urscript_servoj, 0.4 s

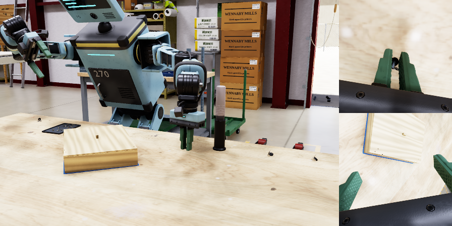R joints 123 12 -70 66 108 -71 68, 609 72 1059, 4 71 -70, 24 68 70, 110. L joints 110 58 -84 37 91 -81 -29, 557 651 802, 4 -1 -100, -14 -99 1, 12. Torso joints 354. Base. Camera 1552 1111 1168, -86 -45 -22, -46 89 -1
servoj([2.1468, 0.2043, -1.2269, 1.1501, 1.8884, -1.2381, 1.1887]) # right
rq_move(0) # right
servoj([1.9129, 1.0075, -1.4676, 0.6476, 1.5848, -1.4190, -0.5016]) # left
rq_move(228) # left
set_torso([0.354])
set_base([0.000, 0.000, 0.0000])

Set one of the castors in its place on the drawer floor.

servoj([2.1548, 0.2027, -1.2246, 1.1473, 1.8900, -1.2433, 1.1912]) # right
servoj([1.9231, 1.1469, -1.4047, 0.9254, 1.7070, -1.3216, -0.4956]) # left
rq_move(232) # left
set_torso([0.351])
